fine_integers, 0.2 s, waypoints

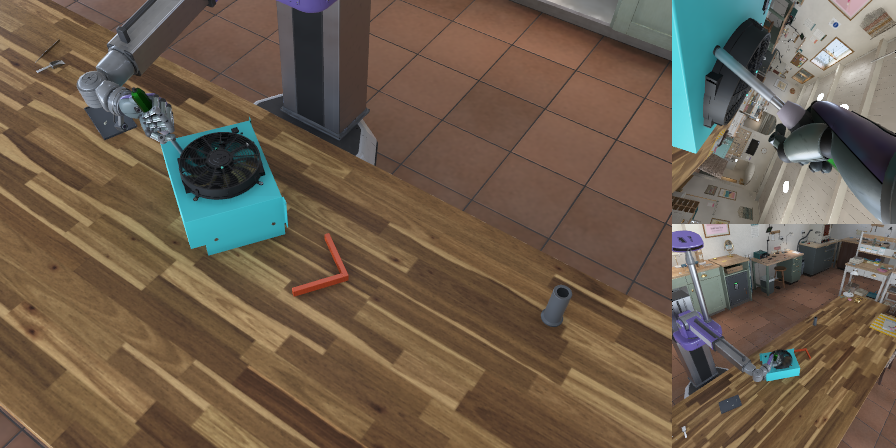R 796 290 257, 54 83 -11, -81 55 19, 0, tips 35 64 102, 19 32 75, 6 29 74, -8 27 69, -18 29 64. Base. Camera 1492 1259 1344, -51 -37 -77, -59 81 0
79565,29028,25651,-6904,16212,8769,0,3526,6440,10197,1853,3181,7470,569,2861,7373,-759,2667,6888,-1846,2938,6445,0,0,0

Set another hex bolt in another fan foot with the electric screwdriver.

79446,29092,25597,-7057,16189,8895,0,3422,6546,10131,1892,3115,7344,580,2921,7383,-787,2645,6839,-1638,2941,5747,0,-9,0
